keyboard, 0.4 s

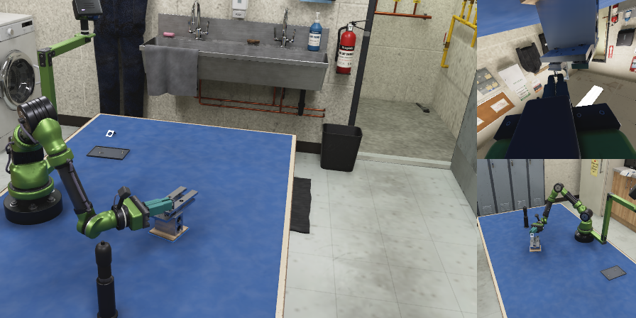R -161 706 1179, 83 -1 56, -56 -6 82, 6. Camera 832, 3 42 91, 100 -6 0

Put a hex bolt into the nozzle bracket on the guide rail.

> a2 x6
